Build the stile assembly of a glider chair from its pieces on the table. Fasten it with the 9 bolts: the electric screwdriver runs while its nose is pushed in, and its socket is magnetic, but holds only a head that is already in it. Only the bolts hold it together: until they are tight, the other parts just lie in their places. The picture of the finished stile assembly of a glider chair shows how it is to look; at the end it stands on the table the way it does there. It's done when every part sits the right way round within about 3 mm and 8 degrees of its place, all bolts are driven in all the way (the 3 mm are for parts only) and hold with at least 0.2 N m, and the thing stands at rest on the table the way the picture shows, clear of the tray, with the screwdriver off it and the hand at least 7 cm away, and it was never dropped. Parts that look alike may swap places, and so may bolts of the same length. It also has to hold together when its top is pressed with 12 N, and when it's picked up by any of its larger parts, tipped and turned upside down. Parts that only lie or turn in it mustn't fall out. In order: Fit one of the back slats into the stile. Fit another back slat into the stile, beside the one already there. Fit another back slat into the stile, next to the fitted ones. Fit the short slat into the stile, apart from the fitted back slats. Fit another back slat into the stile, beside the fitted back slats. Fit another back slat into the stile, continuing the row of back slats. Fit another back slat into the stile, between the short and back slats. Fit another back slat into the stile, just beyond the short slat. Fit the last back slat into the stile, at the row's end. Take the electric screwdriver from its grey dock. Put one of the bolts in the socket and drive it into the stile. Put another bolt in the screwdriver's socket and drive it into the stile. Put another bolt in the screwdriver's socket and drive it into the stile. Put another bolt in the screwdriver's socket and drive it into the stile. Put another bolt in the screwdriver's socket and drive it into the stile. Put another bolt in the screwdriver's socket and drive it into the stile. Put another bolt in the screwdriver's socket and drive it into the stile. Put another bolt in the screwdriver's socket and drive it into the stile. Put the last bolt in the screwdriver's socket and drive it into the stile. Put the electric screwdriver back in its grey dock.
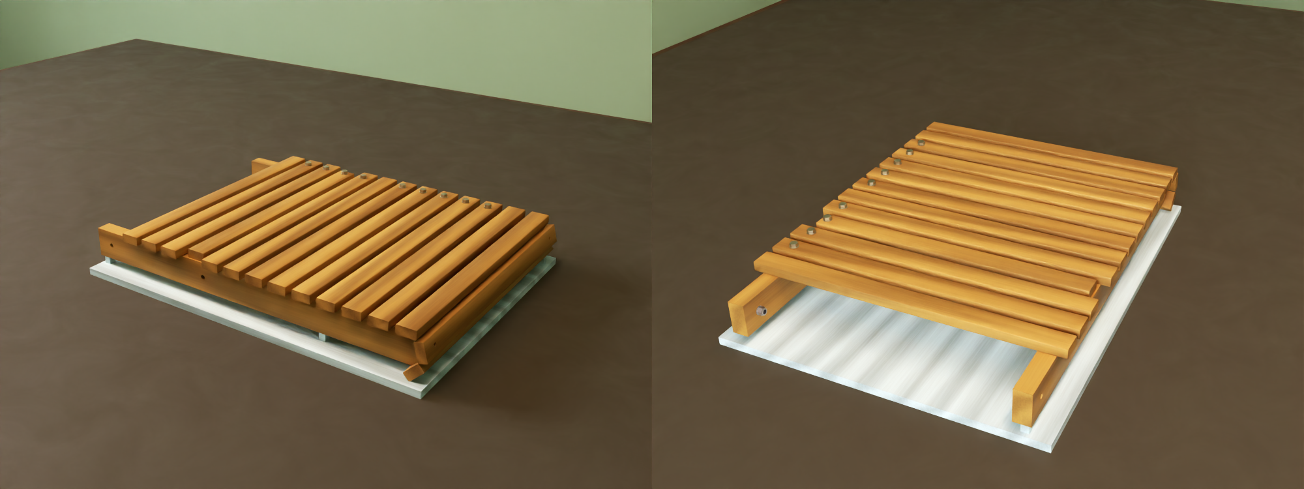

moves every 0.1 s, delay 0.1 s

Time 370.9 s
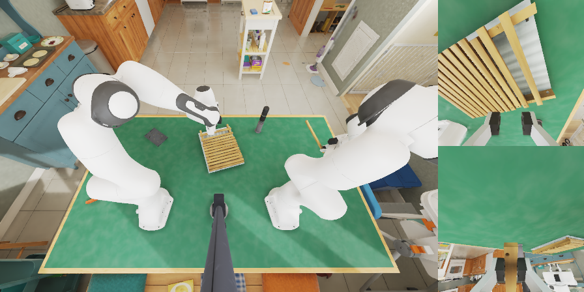C559 R653692362452581533430487430014e610561305 L495690398520597490520506598027e421571335 E500560

R454484528503510520500 L506482509500524488500
R453486525502510520500 L506483509501523487500
R452487524502509520500 L506483509501523487500
R451487522501508520500 L506483509502523486500
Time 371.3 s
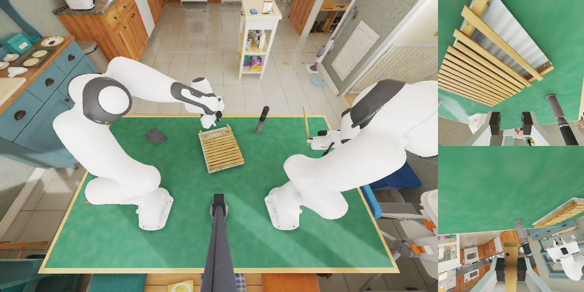C559 R636686372439567542426471439014e605560305 L498683401531594483550500587027e415572337 E500560

R450488519501507520500 L505484508502522486500
R449488517501507519500 L505485508503521485500
R448489515500506519500 L506486509504521484500
R447491514500505519500 L506487509505521484500
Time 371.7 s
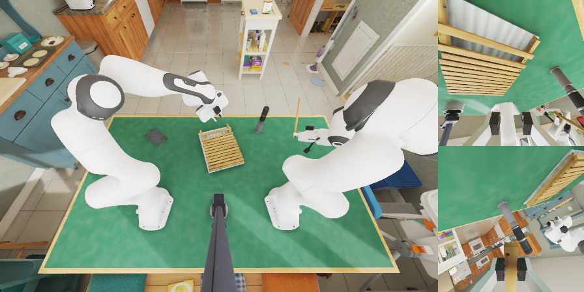C559 R612680381427546551432449448014e601560305 L500675405543586473577481561027e407575342 E500560

R447492513500504519500 L506487508505520484500
R447493510499504519500 L506487508505519484500
R446493509499504519500 L505488509506519483500
R446493507499503518500 L506489509507519482500
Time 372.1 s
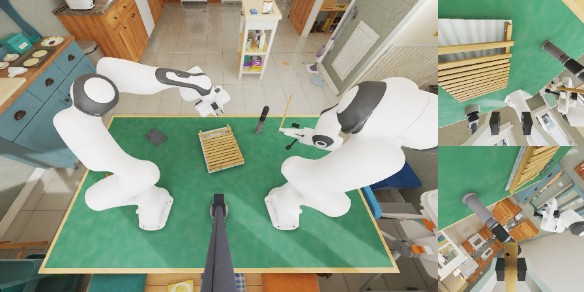C559 R590677386421526555445432452014e598560307 L503669409553577465584457534027e399581348 E500560

R445493506499502518500 L505490509507518482500
R446494505499502517500 L506490508508517482500
R445496504499501517500 L506490508509516481500
R446496504499500517500e508507522 L506491508509516481500
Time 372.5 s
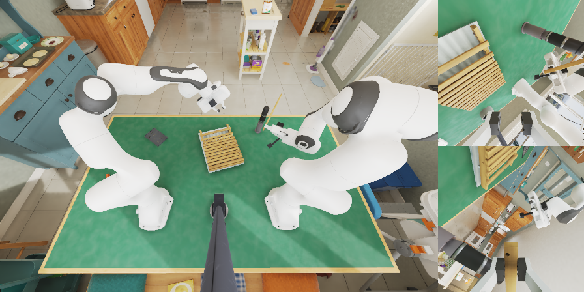C559 R567674389418506557462419455014e597561312 L506664413562566458574433504027e392591355 E500560

R446496504498500517500 L505492509509515481500
R446495503498500517500 L506491509510514480500
R445496502499499516500e514516533 L506492508510513480500
R446496501499499516500 L508494506510512481500
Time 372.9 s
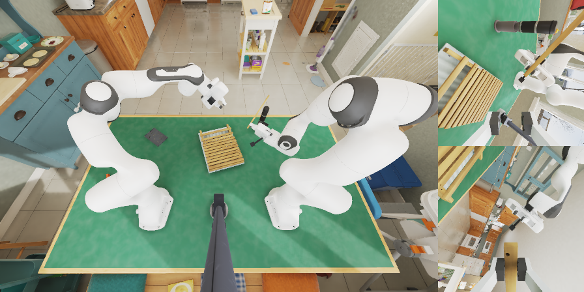C559 R544672391419488557483411457014e600564322 L508661416570554453550416478027e387603361 E500560

R446496500498498516500 L510497503509511483500
R446497499498497516500 L512500499507508486500
R447498499499497516500 L513503496505505490500
R452498499499497514500 L513504495502503494500
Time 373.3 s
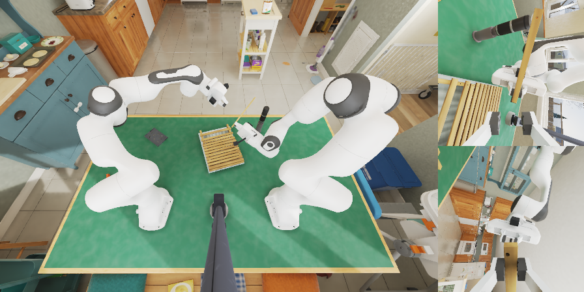C559 R521670391422470554506409458014e605574339 L512660417574544449525411461027e386613365 E500560

R459498499499497511500 L511504495
R471499499499498508500 L506503496
R481500499499499505500
R491500500
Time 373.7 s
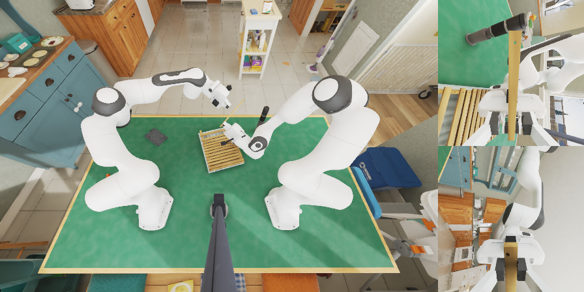C559 R506670391425459552521411459014e605587353 L516661415574542448522411460027e387617367 E500560

hold
R500501500500500500500
hold
R500500500
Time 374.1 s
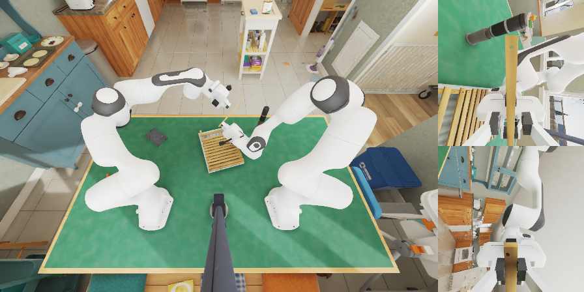C559 R504670391426458552522411459014e605589354 L516661415574542448522411460027e387616367 E500560

L500500500
hold
L501501500
L504502498
L508504495
L511505493
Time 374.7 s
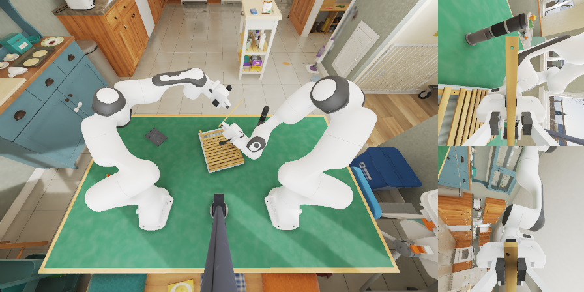C559 R504669391426458552522411459014e605589354 L516661415574542448522411460027e387617367 E500560

L511505493
L508504495
L505503497501500500500
L503502498
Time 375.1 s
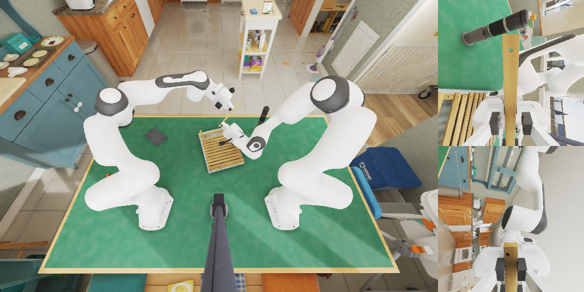C559 R504670391426458552522411459014e605589354 L521664412574542447522411460027e389618368 E500560

L503501498
hold
hold
L500500500
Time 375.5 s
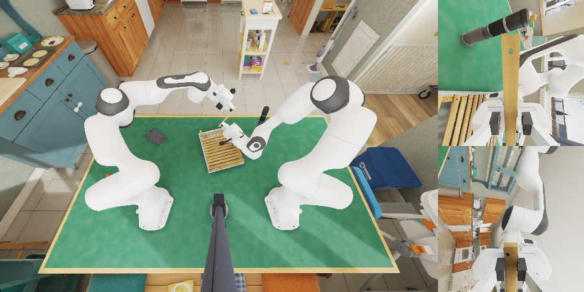C559 R504670391426458552522411459014e605589354 L522664412574542448522411459027e390618368 E500560

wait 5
L500500500500500500496
hold
hold
L500500500500500500496
hold
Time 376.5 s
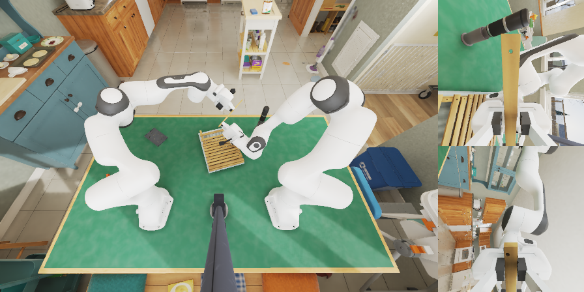C559 R504670391426458552522411459014e605589354 L522664411574542448522411459023e390618368 E500560

L500500500500500500496
hold
L500500500500500500496
hold
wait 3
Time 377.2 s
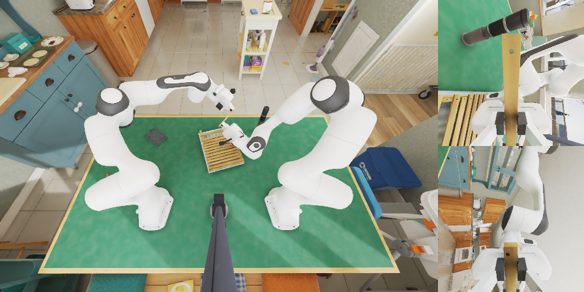C559 R504670391426458552522411459014e605589354 L522664412574542448522411459015e390618368 E500560

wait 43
R500500500500500500515
hold
hold
hold
hold
hold
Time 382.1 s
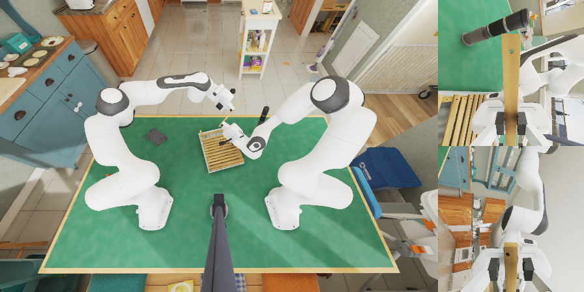C559 R504670391426458552522411459029e605589354 L522664411574542448522411459015e390618368 E500560

R501501499
R504503497
R508505494
R514507491
R518508489501501498540
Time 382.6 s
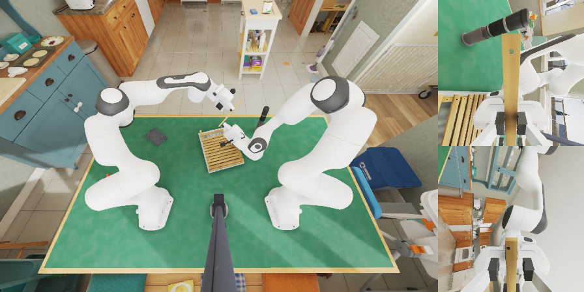C559 R507671389426458552522411459029e606589354 L522664411574542448522411459015e390618368 E500560

R520507491504502495540
R519502496507503492540
R517497502510505487540
R515491507513507483527
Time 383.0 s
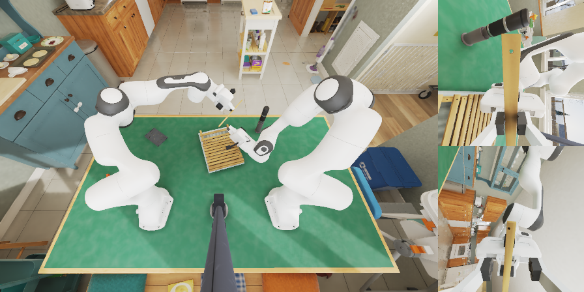C559 R515673386424462553512413453052e608587352 L522664411574542448522411459015e390618368 E500560

R513487511515508480500
R512486514515508479500 L498499499502501502500
R511485514516506479500 L496498498506502504500
R512486513516506479500 L493497496511502507500
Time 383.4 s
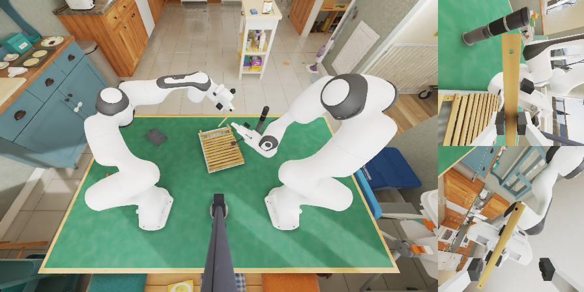C559 R520669390421471554485424437072e602573338 L522664411574543448522412459015e390617368 E500560

R512486513516505478500 L490497494515504510500
R511486513517505478500 L487498494518505513500
R512486513517504479500 L486503493520506515500
R512487512516503479500 L485509493520507516500
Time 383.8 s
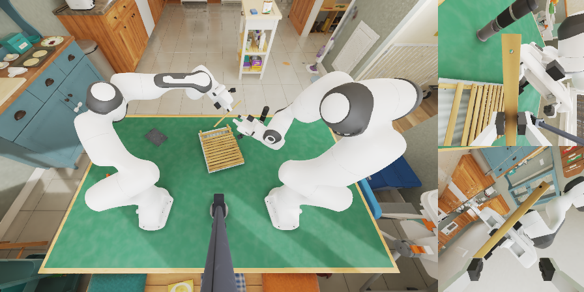C559 R525663396417484554459451423072e591563320 L518663409564562455530426440015e390605363 E500560

R512488512517502478500 L485516493519507516500
R512488511517501478500 L484523494519507517500
R512489511517500479500 L485531493518508517500
R512490511517500479500 L485537493518509517500
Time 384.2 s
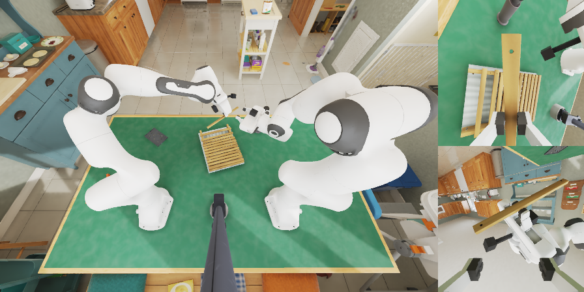C559 R531657401416497554447487416072e582560306 L511670406543586471537454419015e395592356 E500560

R512491510517499478500 L485543493517509517500
R512490510517498478500 L487544493515508516500
R512491510517497479500 L489544494513507515500
R513492509516496479500 L490541496510506512500
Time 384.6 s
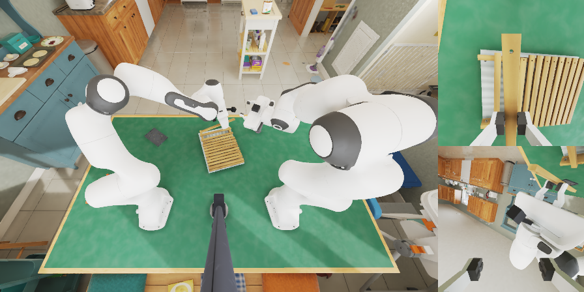C559 R536653405416510553451526417072e577559298 L505687404517598489533484407015e405586353 E500560

R513493508516495479500 L493537497507505509500
R512494508517494479500 L496532499504503505500
R512494508517493480500e490502494 L500525499502501502500
R512494507516493480500 L500518499
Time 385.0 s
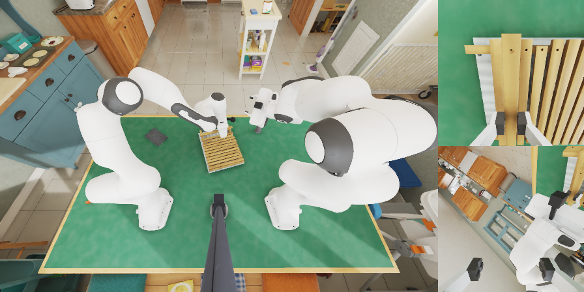C559 R541650409417523551471560425072e574560294 L502703402503600500528499404015e413588355 E500560

R512495506516492480500 L500512499
R513496506516491480500 L500507499
R513498505516491480500
R512498505516490481500
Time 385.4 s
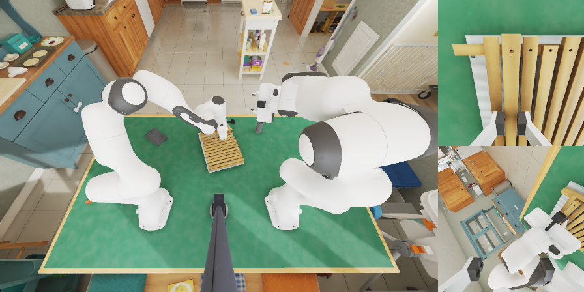C559 R547648412420537548505582444072e571560292 L502709402503600500528500404015e415591357 E500560

R512499504515489481500
R513499504515488481500
R512499504515487481500
R513500503514486482500
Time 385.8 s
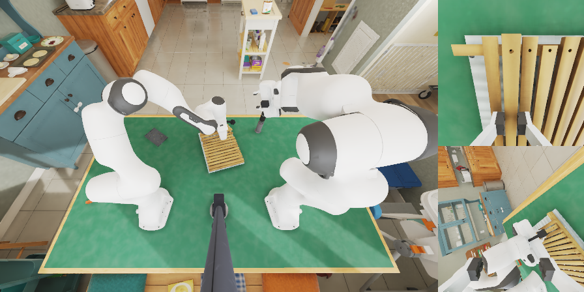C559 R553647413425549544538587468072e569561292 L502709402503600500528499404015e415591357 E500560

R512501502514486482500
R514502502514486482500e496501502
R513503501513484483500
R513503501513484483500
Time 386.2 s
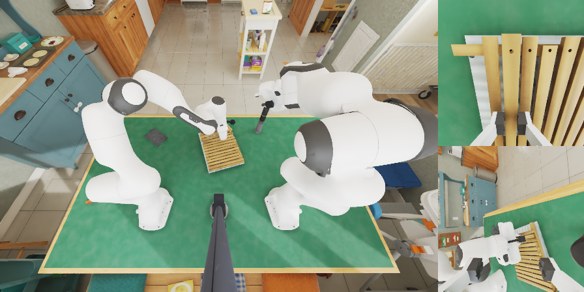C559 R558648414430558541562579493072e569561293 L502709402503600500528499404015e415591357 E500560

R513503501513483483500
R513503500512482483500
R514505500511482484500
R513505500511482484500
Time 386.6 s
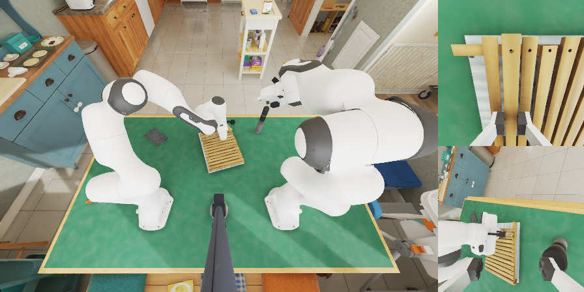C559 R563649415436568535577559526072e569561294 L502709402503600500528499404015e415591357 E500560

R513505499511481485500e499500503
R512505499510480485500
R512506499509479485500
R512506499509479485500
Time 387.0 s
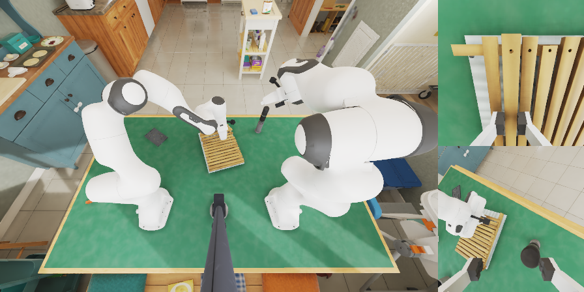C559 R570652414445578529574531560072e570561296 L502709402503600500528499404015e415591357 E500560

R513506498509479486500
R513506498508479487500
R512505498506481489500
R509505499505485491500
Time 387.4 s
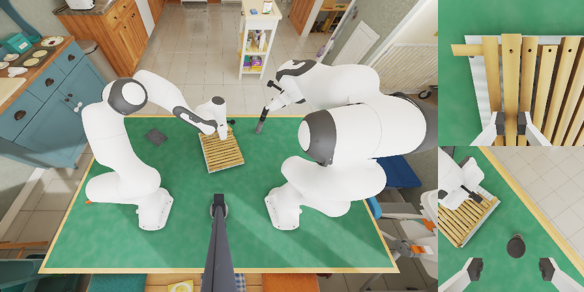C559 R575654414453585523555508583072e572560297 L502709402503600500528499404015e415591357 E500560

R506504499503490494500
R503503499502494496500
hold
hold
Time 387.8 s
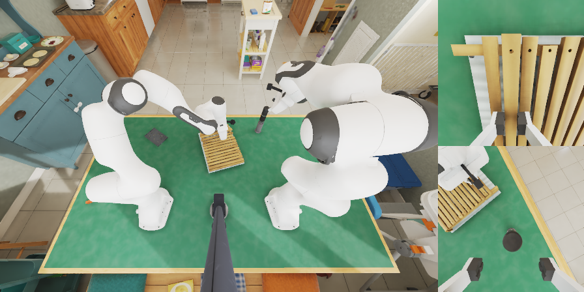C559 R578656413457588521543500590072e573560298 L502709402503600500528499404015e415591357 E500560

hold
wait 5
L500501500
L500503500
L500504500
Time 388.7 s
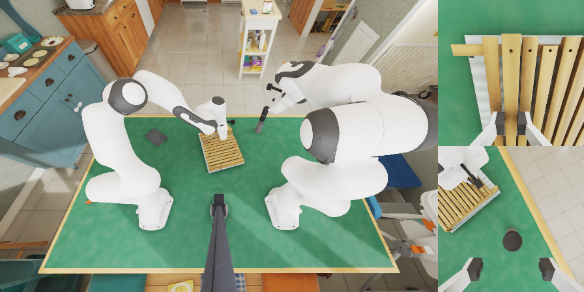C559 R577656413457588521543500590072e573560298 L502709402503600500528499404015e415591357 E500560

L500504500
L500503500
L500503500
hold
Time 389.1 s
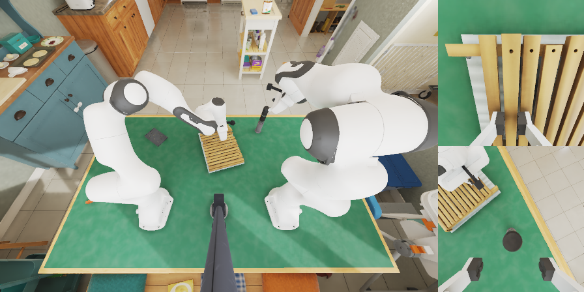C559 R577656413457588521543500590072e573560298 L502711402503600500528499404015e415592358 E500560

L500501501
hold
L499501500
hold
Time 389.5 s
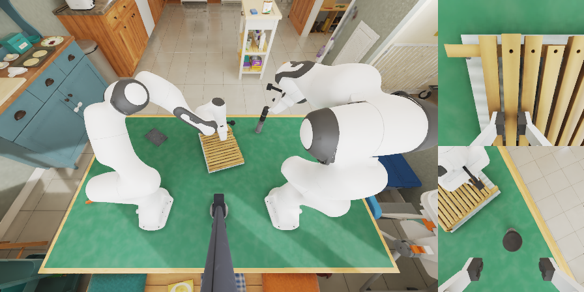C559 R577656413457588521543500590072e573560298 L502711402503600500528499404015e415592358 E500560

L500500500
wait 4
L500500500500500500514
L500500500500500500509
hold
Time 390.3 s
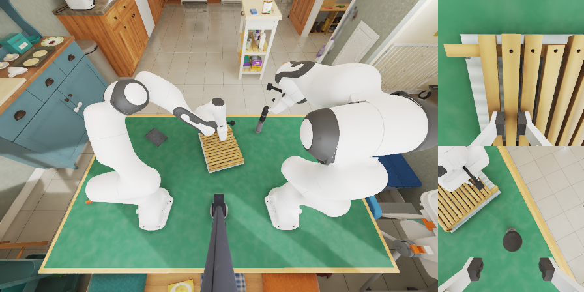C559 R577656413457588521543500590072e573560298 L502711402503600500528499404015e415592358 E500560

hold
hold
hold
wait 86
Re510498500
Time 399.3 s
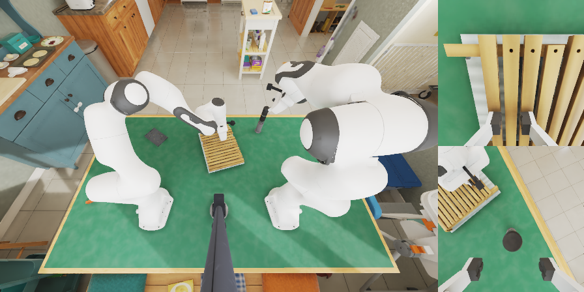C559 R577656413457588521543500590072e573560298 L502711402503600500528499404024e415592358 E500560

Re515497499
R501500500e515497500
Re513498500
hold
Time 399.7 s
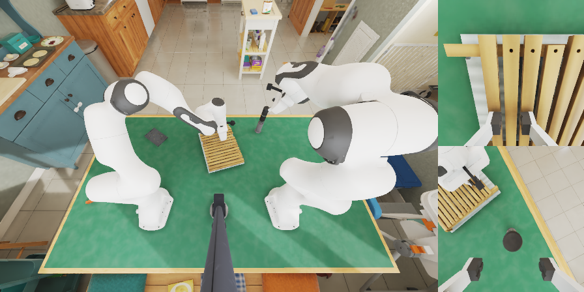C559 R577656413457588521543500590072e578559298 L502711402503600500528499404024e415592358 E500560

hold
hold
R500500500
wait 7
L500498500
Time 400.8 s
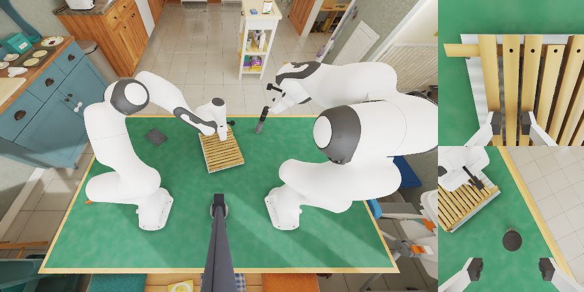C559 R578656413457588521543500590072e580559298 L502711402503600500528499404024e415592358 E500560

L500495500
L499490500
L499485500
L497481500500498500516
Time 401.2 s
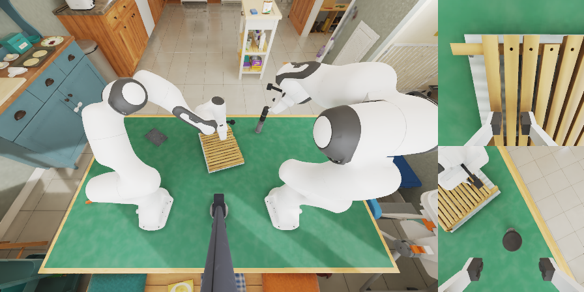C559 R578656413457588521543500590072e580559298 L501708402503600500528500404024e415591357 E500560

L491480499499494500500
L481482499499488500500
L472487497499483501500
L464491497499478501500
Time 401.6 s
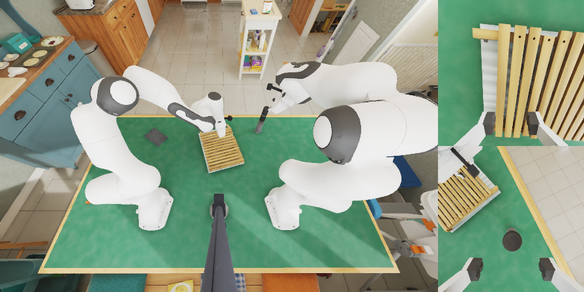C559 R578656413457588521543500590072e580559298 L496700402503600500540499408040e412585352 E500560

L458494496499474500500
L454496496499472500500
L454497496499473500500
L454497497499473500500
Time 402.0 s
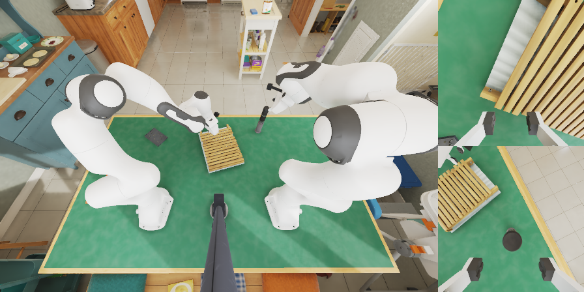C559 R578656413457588521543500590072e580559298 L478698400503600500572498430040e406576342 E500560

L454497497499472500500
L454498497499472501500
L454499497499473501500
L454499496499473501500
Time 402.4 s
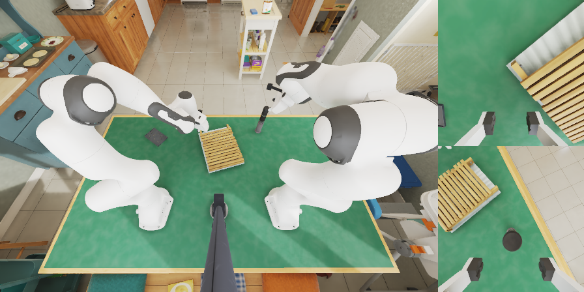C559 R578656413457588521543500590072e580559298 L458697399502600500594498465040e404569332 E500560

L454500496499472501500
L455501496499472501500
L455502495499473501500
L455502495500473501500
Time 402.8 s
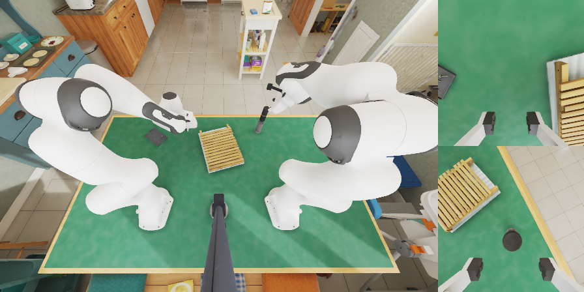C559 R578656413457588521543500590072e580559298 L441697397502600500600498501040e405565324 E500560

L454502496500472501500
L454503496500472500500
L454504496499473500500
L454504496499473501500
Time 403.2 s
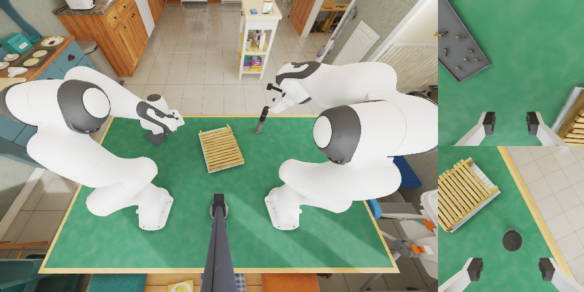C559 R578655413457588521543500590072e580559298 L419698395502600500589498546040e405563319 E500560

L454504496500473501500
L457504496500474501500
L462504496500477501500
L470503497500482501500
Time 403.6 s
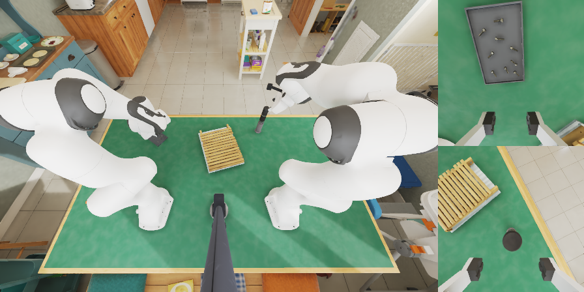C559 R578655413457588521543500590072e580559298 L402700394501600500567499574040e401563318 E500560

L478502499500487501500
L487501500500493501500
hold
L499500500500500500500
